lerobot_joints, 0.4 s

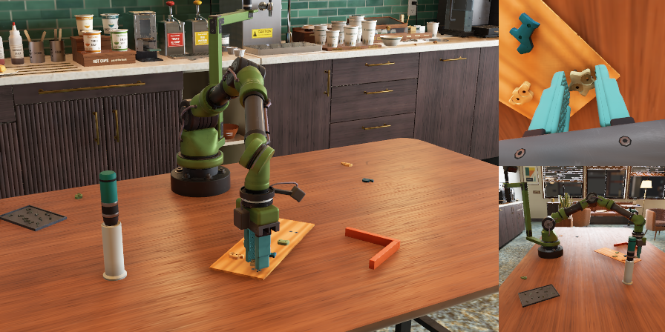R joints 40 58 -30 64 7 76 41, 311 -460 32, 0 0 -100, 73 -68 1, 29. Camera 664 -1599 605, -29 91 -30, 95 31 0
{"j1.pos": 40.5, "j2.pos": 58.0, "j3.pos": -30.1, "j4.pos": 64.1, "j5.pos": 6.8, "j6.pos": 75.9, "j7.pos": 41.0, "grip.pos": 31}

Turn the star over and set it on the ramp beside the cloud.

{"j1.pos": 40.7, "j2.pos": 58.6, "j3.pos": -29.9, "j4.pos": 64.1, "j5.pos": 7.2, "j6.pos": 75.1, "j7.pos": 41.1, "grip.pos": 27}
